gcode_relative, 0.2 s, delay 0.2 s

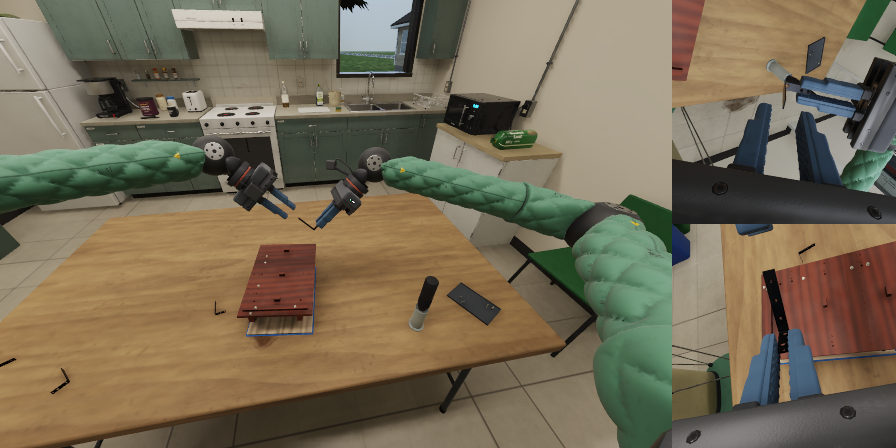R 673 -58 1104, -13 71 -69, 98 0 -18, 9. L 681 30 1148, -12 -71 -70, 13 -71 69, 23. Base. Camera 150 -14 1487, 79 -13 -60, -16 -99 0

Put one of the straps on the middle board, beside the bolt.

T1 G91 G1 X0.3 Y-0.3 Z-0.2 A0.0 B0.0 C0.0 S0.2
T2 G91 G1 X-1.6 Y-10.2 Z-10.6 A0.0 B0.0 C-0.2 S16.1
